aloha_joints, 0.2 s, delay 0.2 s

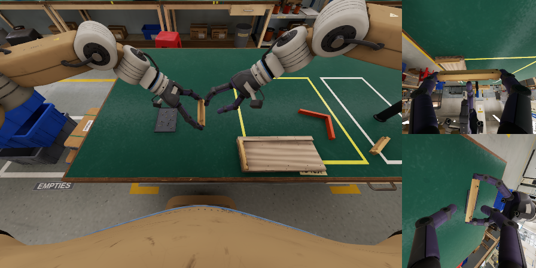R joints 102 34 -93 101 -48 21 72, 417 -45 179, -1 68 -73, -11 73 68, 46, tips 0 -32 146, 0 31 147. L joints 91 27 -86 96 -51 14 -16, 423 6 147, 0 -70 -71, 100 0 -1, 113, tips 0 65 147, 0 -65 147. Torso joints 409. Base. Head 0 57. Camera 102 0 504, 54 0 -84, 0 -100 0
[1.595, 0.477, -1.495, 1.670, -0.896, 0.249, -0.285, 0.90, 0.000, 0.065, 0.147, 0.000, -0.065, 0.147, 1.781, 0.586, -1.626, 1.762, -0.841, 0.372, 1.253, 0.37, 0.000, -0.032, 0.146, 0.000, 0.031, 0.147, 0.409, 0.000, 0.000, 0.000, 0.001, 0.996]

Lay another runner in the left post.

[1.594, 0.477, -1.503, 1.668, -0.887, 0.250, -0.288, 0.78, 0.000, 0.047, 0.149, 0.000, -0.037, 0.150, 1.692, 0.520, -1.614, 1.724, -0.794, 0.292, 1.345, 0.37, 0.000, -0.031, 0.146, 0.000, 0.031, 0.147, 0.412, 0.000, 0.000, 0.000, 0.000, 0.996]
